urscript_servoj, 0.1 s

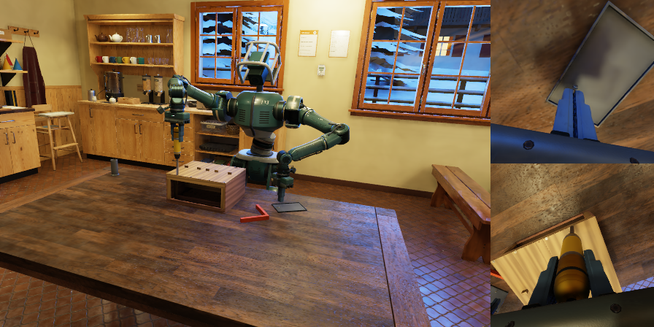R joints 118 30 -121 70 -62 84 45, 563 -222 1081, 1 0 -100, -21 -98 0, 31. L joints 71 55 -102 111 -111 69 -157, 380 238 799, 0 0 -100, 62 79 0, 2. Torso joints 412. Base. Camera 1799 502 1369, -92 -29 -27, -32 95 5
servoj([2.0604, 0.5225, -2.1065, 1.2301, -1.0864, 1.4682, 0.7801]) # right
rq_move(184) # right
servoj([1.2347, 0.9656, -1.7729, 1.9443, -1.9412, 1.2090, -2.7415]) # left
rq_move(251) # left
set_torso([0.412])
set_base([0.000, 0.000, 0.0000])

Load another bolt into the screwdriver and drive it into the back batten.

servoj([2.0591, 0.5236, -2.1060, 1.2300, -1.0847, 1.4676, 0.7792]) # right
rq_move(254) # right
rq_move(254) # left
set_base([0.000, 0.000, -0.0001])
